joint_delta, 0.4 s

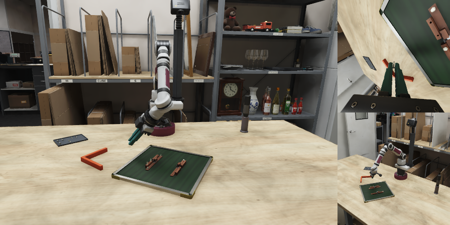R joints 4 48 94 -60 80 71, 343 -159 843, -39 -53 -75, 85 11 -52, 6. Camera 1264 -126 1212, -96 13 -25, 13 99 2

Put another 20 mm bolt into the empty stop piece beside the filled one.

R396517474542521812494
